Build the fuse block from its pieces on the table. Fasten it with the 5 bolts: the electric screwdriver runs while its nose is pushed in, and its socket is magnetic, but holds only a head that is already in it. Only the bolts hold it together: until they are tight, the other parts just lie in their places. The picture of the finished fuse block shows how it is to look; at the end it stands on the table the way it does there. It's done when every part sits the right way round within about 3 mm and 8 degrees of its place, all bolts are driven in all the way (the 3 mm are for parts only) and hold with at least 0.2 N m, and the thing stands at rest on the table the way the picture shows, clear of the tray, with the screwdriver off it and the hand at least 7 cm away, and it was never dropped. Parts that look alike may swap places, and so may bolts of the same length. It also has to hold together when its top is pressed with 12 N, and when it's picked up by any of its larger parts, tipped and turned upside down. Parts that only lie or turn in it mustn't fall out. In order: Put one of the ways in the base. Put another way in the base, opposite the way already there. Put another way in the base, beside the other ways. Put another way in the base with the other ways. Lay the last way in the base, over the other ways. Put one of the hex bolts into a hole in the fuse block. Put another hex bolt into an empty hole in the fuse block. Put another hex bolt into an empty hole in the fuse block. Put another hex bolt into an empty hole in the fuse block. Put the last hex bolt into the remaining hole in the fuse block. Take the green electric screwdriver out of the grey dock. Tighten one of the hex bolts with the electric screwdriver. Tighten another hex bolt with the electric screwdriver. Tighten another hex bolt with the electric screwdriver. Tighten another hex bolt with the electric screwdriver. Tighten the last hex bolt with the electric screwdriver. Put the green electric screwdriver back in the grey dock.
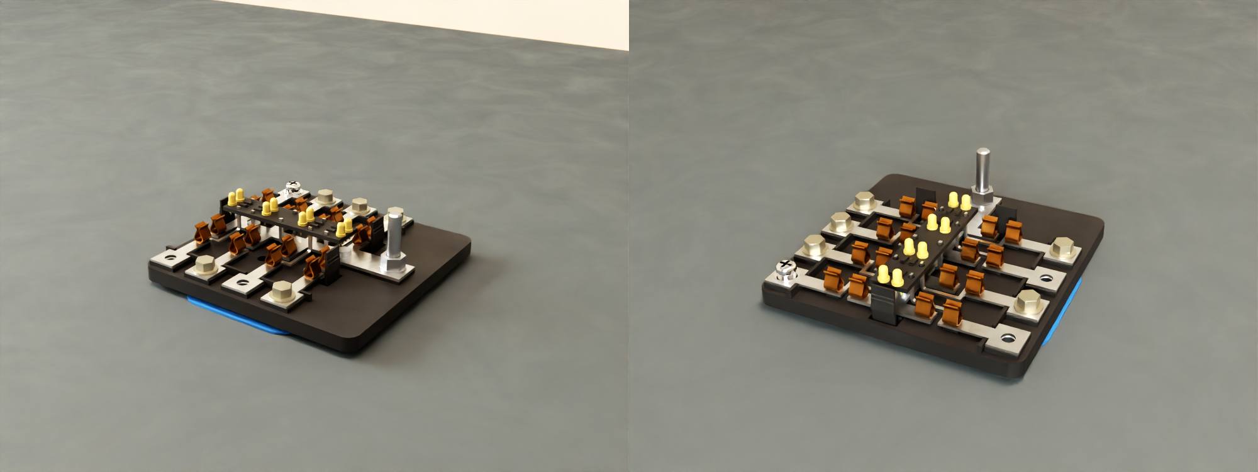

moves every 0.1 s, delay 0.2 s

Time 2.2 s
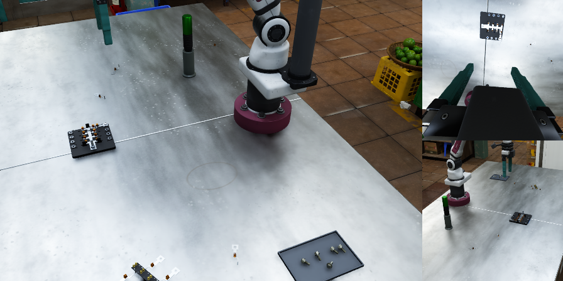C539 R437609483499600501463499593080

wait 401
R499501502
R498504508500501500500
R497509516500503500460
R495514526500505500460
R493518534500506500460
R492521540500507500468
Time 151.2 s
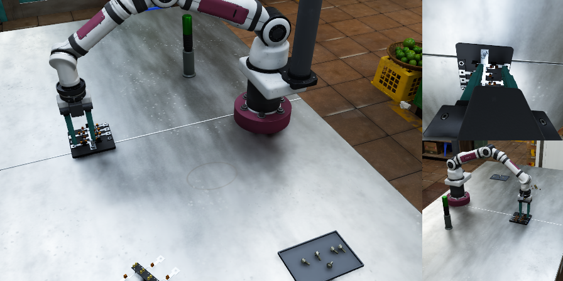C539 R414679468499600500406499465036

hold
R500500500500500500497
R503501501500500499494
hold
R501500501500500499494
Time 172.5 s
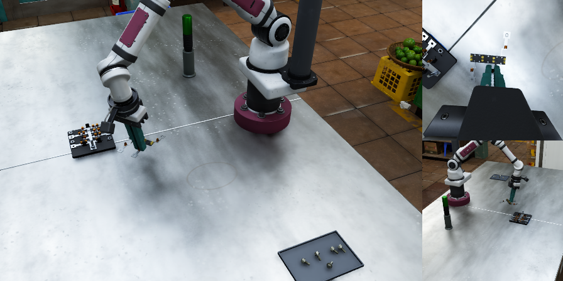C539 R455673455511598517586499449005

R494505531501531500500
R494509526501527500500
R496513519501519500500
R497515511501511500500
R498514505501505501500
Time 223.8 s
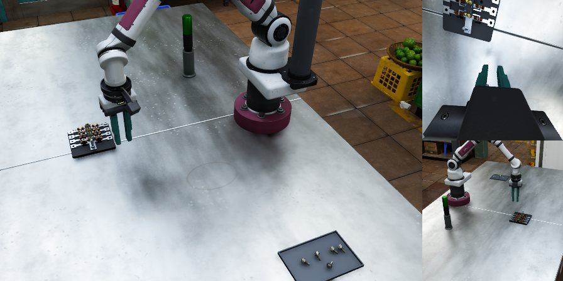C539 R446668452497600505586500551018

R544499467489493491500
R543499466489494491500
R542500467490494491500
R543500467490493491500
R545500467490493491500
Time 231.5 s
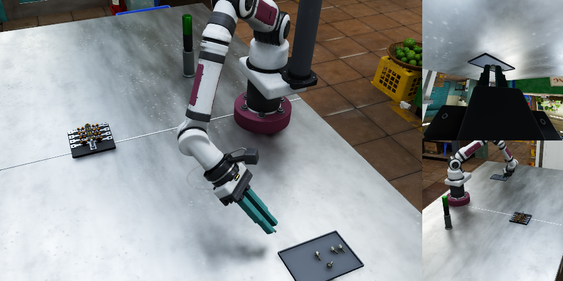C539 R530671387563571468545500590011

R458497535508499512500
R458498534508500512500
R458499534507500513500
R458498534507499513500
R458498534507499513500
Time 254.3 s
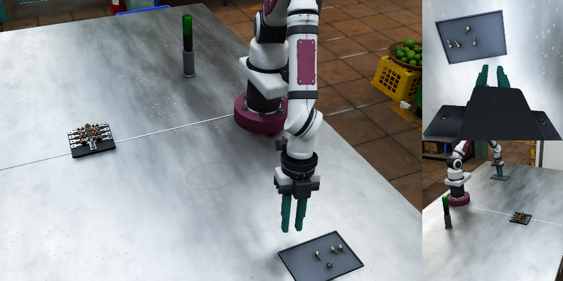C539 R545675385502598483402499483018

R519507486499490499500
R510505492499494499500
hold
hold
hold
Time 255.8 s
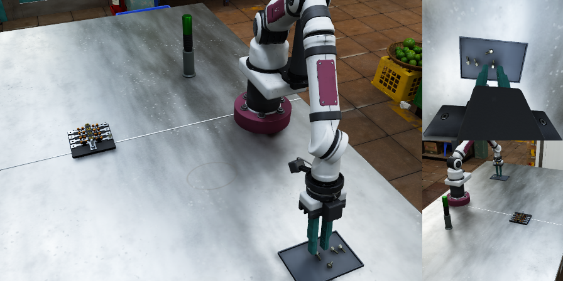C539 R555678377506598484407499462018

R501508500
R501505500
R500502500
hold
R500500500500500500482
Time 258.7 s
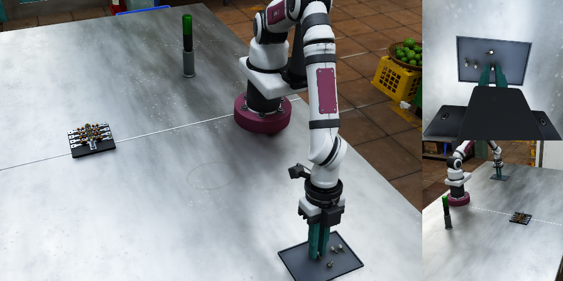C539 R555682377506598484407499463011

R495488504502504500500
R489484507503508501500
R480484514506515501500
R471487521509521501500
R464490526511527501500
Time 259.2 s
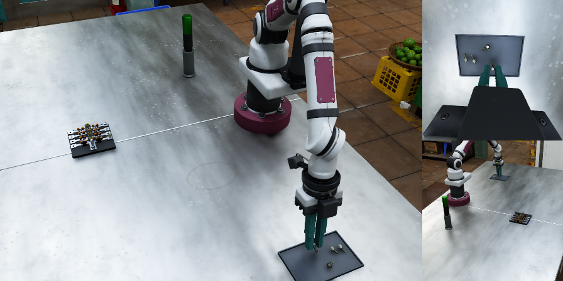C539 R552677379504599486404500471011

R461492529512530501500
R459493532513532500500
R459493533514532498500
R459493531513531497500
R459494530512531496500
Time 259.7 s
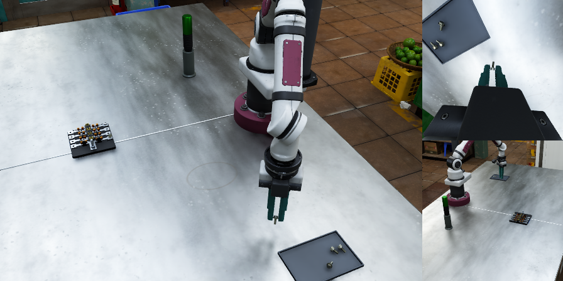C539 R533672395503600504403502523011

R460496531511531495500
R461496531510530493500
R461495531509530492500
R461496530508530492500
R462497528507529491500
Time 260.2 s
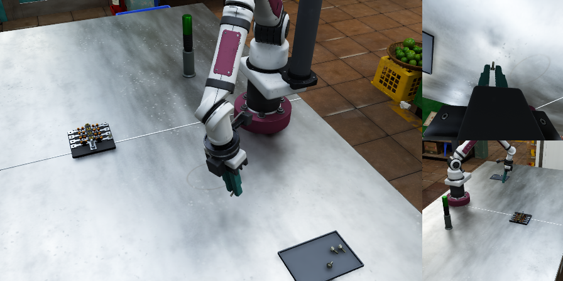C539 R512669412521596516431503572011

R463498526506529490500
R463498526505529490500
R462498527503529490500
R462499527502529490500
R462499526501528490500
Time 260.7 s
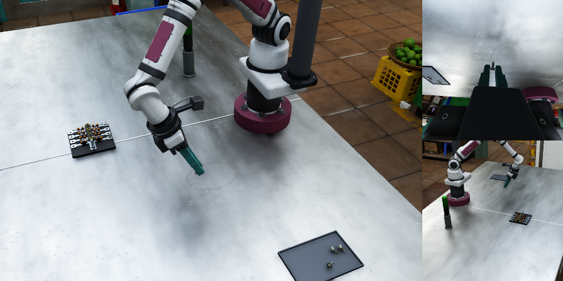C539 R492667427546589506479504598011

R462501527500528490500
R463502528498529490500
R462503528497529490500
R460503529496530490500
R459502529495530491500
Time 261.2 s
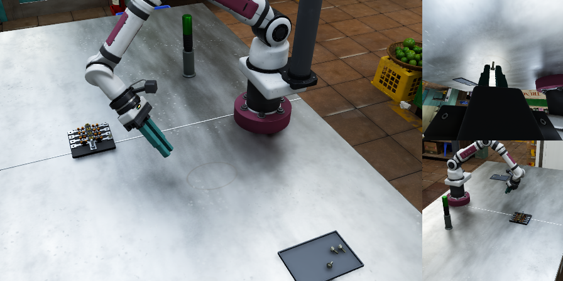C539 R473667442558578476533504594011

R459502529494530492500
R460503528493530492500
R459504528491531493500
R458505529490532494500
R458506531490532495500
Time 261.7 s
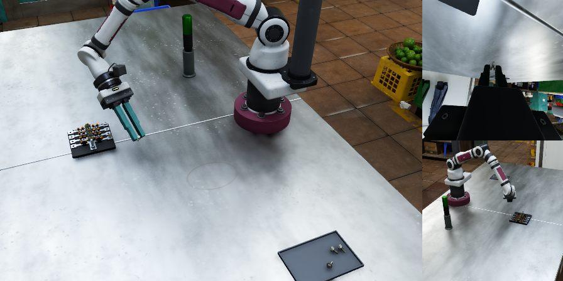C539 R452668458547563438578504563011

R460507531490531497500
R463507529490529498500
R471510523492524499500
R479512516495517499500
R488511508497510500500
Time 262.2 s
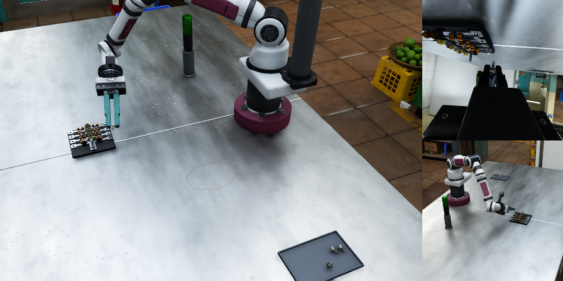C539 R432671474509546411599504513011

R495509503
R499506500
hold
hold
hold
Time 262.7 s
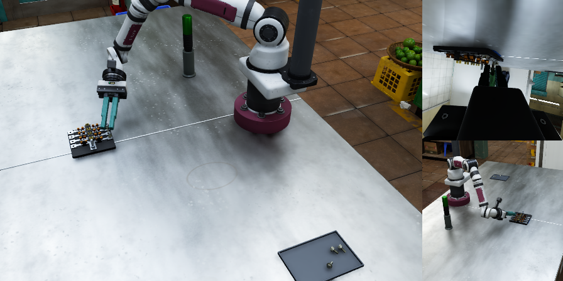C539 R428676477498542409600504500011

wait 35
R500501500500501501500
R500501500499501502500
R500501500499500502500
hold
hold
hold
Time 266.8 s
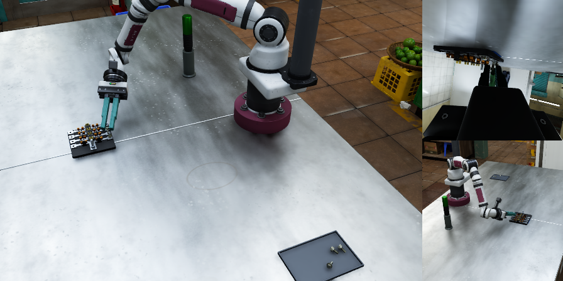C539 R428676477497541409600507500011

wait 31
R500501500
R500502500
R500504500
hold
hold
hold
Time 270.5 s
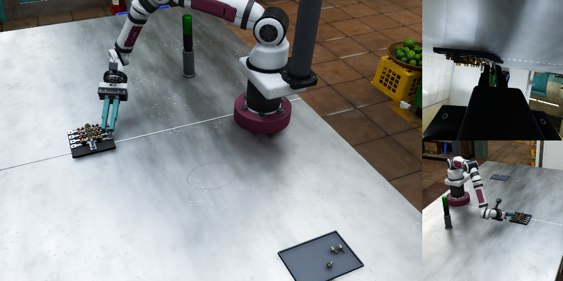C539 R428677477497541409600507500011

hold
hold
R500501500
R500503500
R500503500500500500515
R500502500500500500505
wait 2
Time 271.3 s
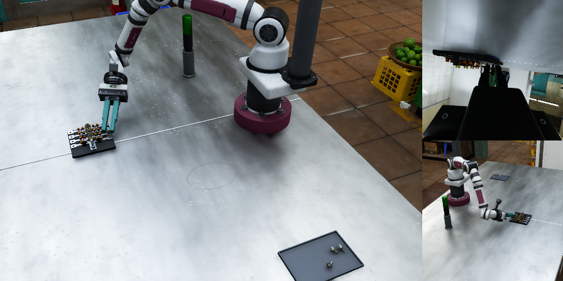C539 R428678477497541409600507500011

hold
hold
hold
hold
hold
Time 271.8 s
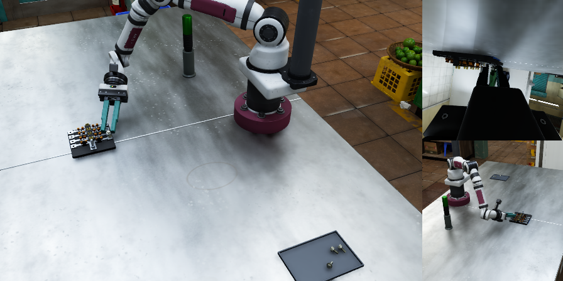C539 R428678477497541409600507500016

hold
hold
hold
hold
hold
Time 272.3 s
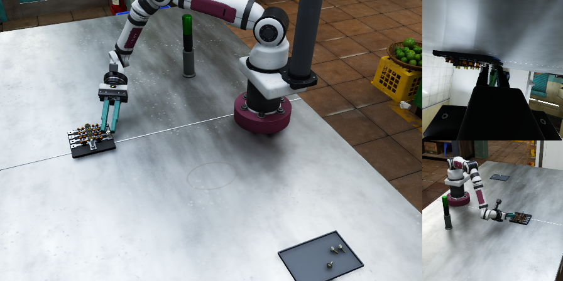C539 R428678477497541409600507500016

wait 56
R500497500
R500493500
R503489498
R510486494500498500505
R519486488500495500500
R529488481501493500500
R536491476501491499497
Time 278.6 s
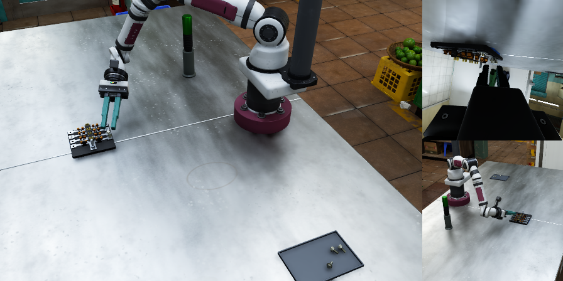C539 R430674476498542409600507501016

R541493472501490499500
R543494470501489499500
R544495469501489499500
R544496470501489499500
R544496470501489499500
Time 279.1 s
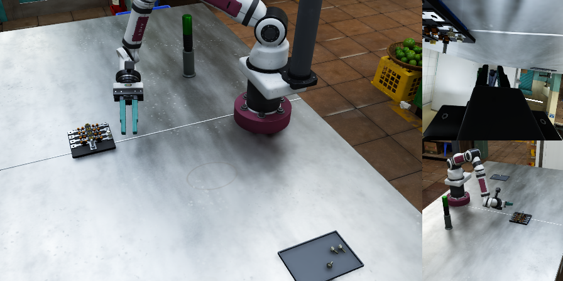C539 R448669462511544411599506515018

R544497470501489499500
R546498470501489500500
R546499471501488500500
R545499472502488499500
R545500472502489499500
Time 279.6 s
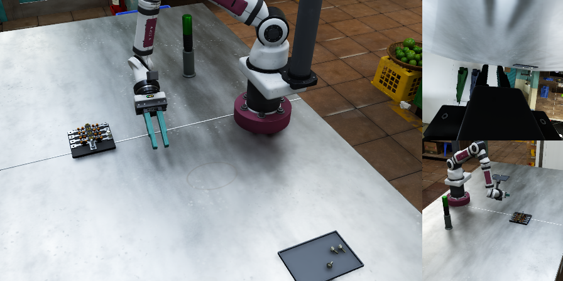C539 R472668445528546416594505534018

R544500471501490499500
R543500470501490500500
R542500470501489500500
R542501470501489500500
R542503470501490500500
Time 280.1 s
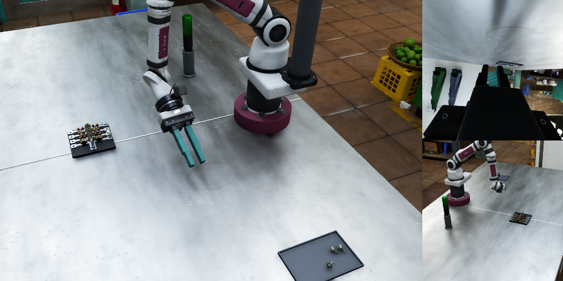C539 R495667429543549425586504552018

R543503470501490500500
R543503471501490500500
R543503471501490500500
R543503471500490500500
R543503472500490500500
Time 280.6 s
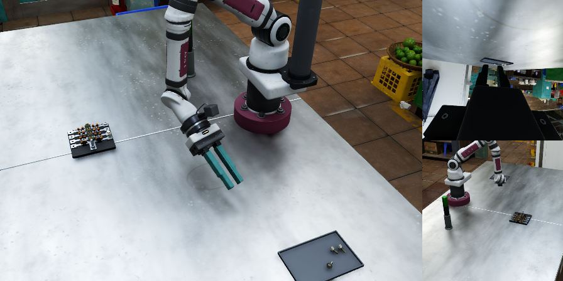C539 R517669413557552436574502567018

R544504472501491500500
R544505472501491500500
R544505472501490500500
R544505472501490501500
R543506472501491501500
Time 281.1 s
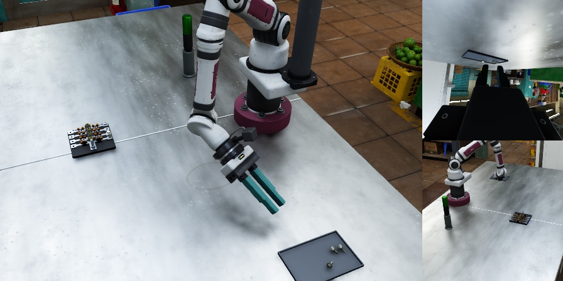C539 R540671397567554448561501580018

R540508473500492500500
R535509476500493500500
R526508482500495500500
R516507488500497500500
R507504494
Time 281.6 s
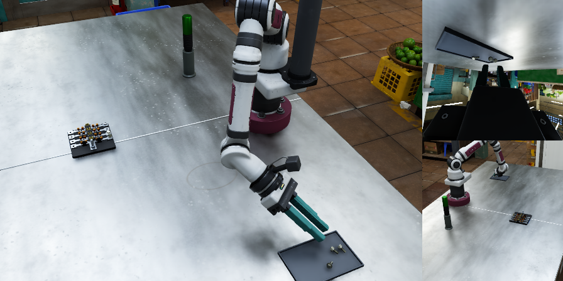C539 R561675382574556462546500589018

R503502498
R501500499500500500500
hold
hold
hold
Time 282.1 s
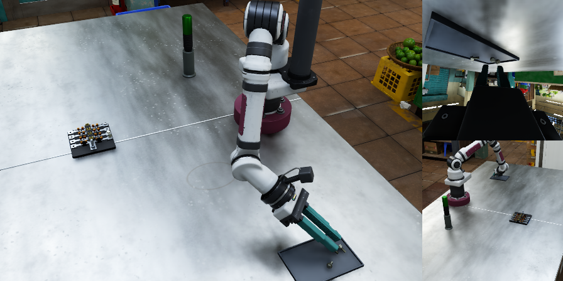C539 R565677379575556464543500590018

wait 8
R500504500500498500500
R499508500500496500500
R499510499
R500509499
R500505500
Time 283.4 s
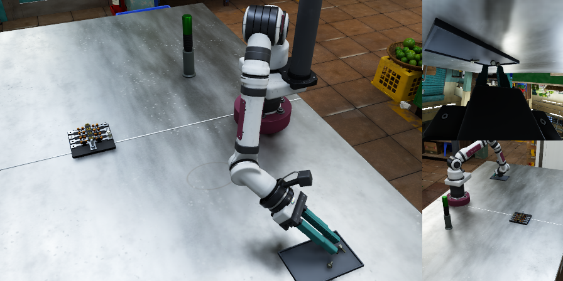C539 R565679379576556467540500592018

hold
hold
R500500500500500500482
hold
hold
hold
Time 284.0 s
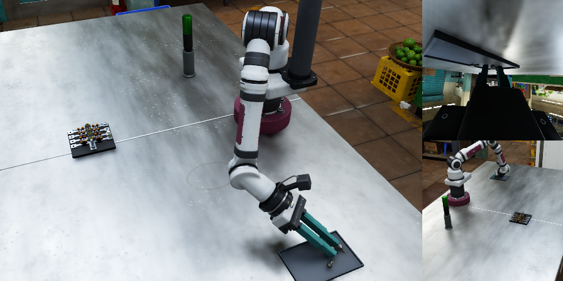C539 R565681379576556467540500592017

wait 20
R500497500
R500494500
R497490503498499501500
R492486507496499503500
R483485513493498506500
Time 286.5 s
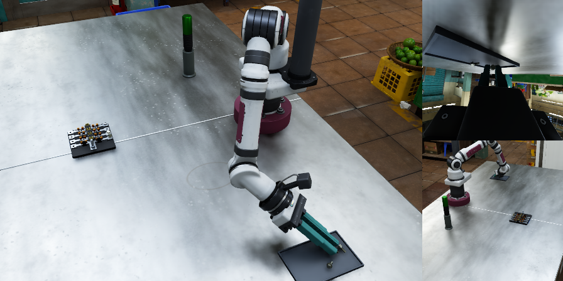C539 R565680379576556467540500592010

R474486520490496510500
R466489525487495513500
R461493528486494515500
R459495530486494516500
R458495531487493517500
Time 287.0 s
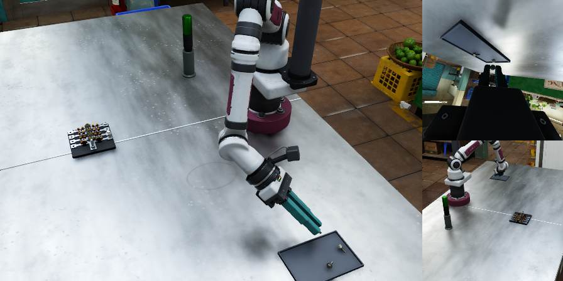C539 R554672387569561461535520592010

R458496530488493517500
R458496529489493518500
R457496529490492519500
R457497529490492519500
R457499530491492519500
